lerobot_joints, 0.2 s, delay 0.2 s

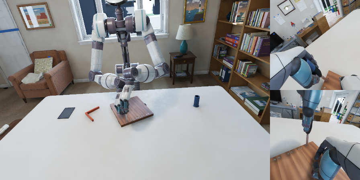R joints 22 15 -44 103 -11 -77 83, 608 22 29, 17 30 -94, 87 -50 0, 0, tips 24 43 133, 27 73 135, 8 54 93. L joints 36 20 -36 101 15 -76 29, 703 54 139, 4 -2 -100, -98 18 -4, 16, tips 21 -39 153, 33 -79 155, 9 -72 153. Torso joints 563. Base. Camera 1546 199 760, -87 -7 -49, -4 100 -9
{"right_j1.pos": 22.4, "right_j2.pos": 15.2, "right_j3.pos": -43.6, "right_j4.pos": 103.3, "right_j5.pos": -11.0, "right_j6.pos": -76.5, "right_j7.pos": 83.2, "right_grip.pos": 0, "right_thumb_x.pos": 23.9, "right_thumb_y.pos": 43.5, "right_thumb_z.pos": 133.0, "right_index_x.pos": 27.1, "right_index_y.pos": 73.2, "right_index_z.pos": 135.0, "right_middle_x.pos": 8.4, "right_middle_y.pos": 54.4, "right_middle_z.pos": 92.7, "left_j1.pos": 36.1, "left_j2.pos": 20.3, "left_j3.pos": -35.8, "left_j4.pos": 101.2, "left_j5.pos": 14.9, "left_j6.pos": -76.0, "left_j7.pos": 29.3, "left_grip.pos": 14, "left_thumb_x.pos": 20.8, "left_thumb_y.pos": -39.1, "left_thumb_z.pos": 152.9, "left_index_x.pos": 33.0, "left_index_y.pos": -79.3, "left_index_z.pos": 154.6, "left_middle_x.pos": 9.0, "left_middle_y.pos": -72.1, "left_middle_z.pos": 153.0, "t1.pos": 562.6, "forward.pos": 0.0, "left.pos": 0.0, "turn_left.pos": 0.0}

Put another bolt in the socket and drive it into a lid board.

{"right_j1.pos": 22.4, "right_j2.pos": 15.2, "right_j3.pos": -43.6, "right_j4.pos": 103.3, "right_j5.pos": -11.0, "right_j6.pos": -76.5, "right_j7.pos": 83.2, "right_grip.pos": 0, "right_thumb_x.pos": 23.7, "right_thumb_y.pos": 43.3, "right_thumb_z.pos": 133.1, "right_index_x.pos": 27.1, "right_index_y.pos": 73.3, "right_index_z.pos": 134.9, "right_middle_x.pos": 8.8, "right_middle_y.pos": 54.5, "right_middle_z.pos": 92.9, "left_j1.pos": 35.8, "left_j2.pos": 20.3, "left_j3.pos": -35.8, "left_j4.pos": 100.8, "left_j5.pos": 14.7, "left_j6.pos": -75.3, "left_j7.pos": 29.2, "left_grip.pos": 1, "left_thumb_x.pos": 24.1, "left_thumb_y.pos": -69.1, "left_thumb_z.pos": 142.0, "left_index_x.pos": 29.8, "left_index_y.pos": -56.0, "left_index_z.pos": 145.6, "left_middle_x.pos": 8.3, "left_middle_y.pos": -64.7, "left_middle_z.pos": 148.7, "t1.pos": 562.7, "forward.pos": 0.0, "left.pos": 0.0, "turn_left.pos": 0.0}
